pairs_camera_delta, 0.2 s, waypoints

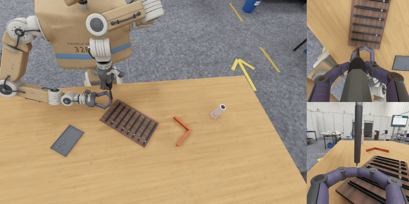R -235 -10 894, 99 4 16, 4 87 -48, 0, tips 0 -7 129, 0 5 130. L -220 -85 763, -13 48 87, -34 80 -49, 23, tips 0 19 145, 0 -20 146. Base. Camera 1637, 12 -49 -86

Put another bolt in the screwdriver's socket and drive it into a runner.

R: position x=+0 y=+0 z=+0 grip=+11 thumb thumb_x=+0 thumb_y=-8 thumb_z=+1 index index_x=+0 index_y=+9 index_z=+0 | L: position x=+0 y=-1 z=-1 grip=-15 thumb thumb_x=+0 thumb_y=-23 thumb_z=-11 index index_x=+0 index_y=+34 index_z=-18 | base forward=+0 left=+0 turn_left=+0.0
